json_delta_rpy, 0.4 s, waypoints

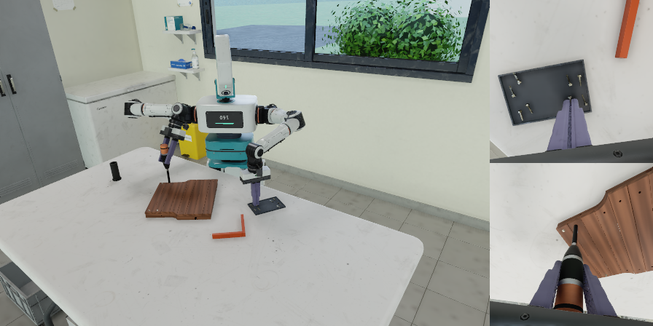R 455 -246 162, 47 -27 -84, 50 86 0, 36. L 569 210 15, 0 -1 -100, 47 -88 1, 2. Base. Camera 1914 384 875, -89 -14 -44, -14 99 -4

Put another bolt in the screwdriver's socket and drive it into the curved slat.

{"right": {"position": {"x": -0.2, "y": -0.3, "z": -3.0}, "rotation": {"roll": -0.1, "pitch": 0.3, "yaw": 0.1}, "grip": 0.00}, "left": {"position": {"x": 0.0, "y": -0.4, "z": 17.3}, "rotation": {"roll": 0.0, "pitch": 0.1, "yaw": 0.0}, "grip": 0.00}}
